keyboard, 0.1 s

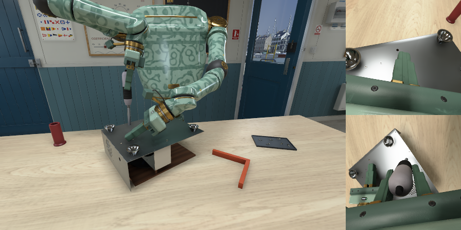R -168 108 598, -22 96 -18, -24 12 96, 32. L -141 244 460, -83 54 -14, -17 1 99, 0. Base. Camera 364, 0 35 94, 100 1 0

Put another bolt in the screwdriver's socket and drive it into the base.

R> x11
